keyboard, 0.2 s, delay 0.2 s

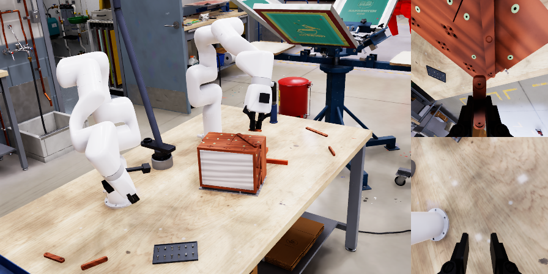R -309 752 1309, 20 86 47, 41 36 -84, 30. L 154 617 1555, -19 90 -39, 91 31 28, 16. Camera 907, -3 39 92, 100 7 0

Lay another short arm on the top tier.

R> a33 f18 s24 k6 q1 j2 L> a2 f9 w26 i7 q1 l3 x16
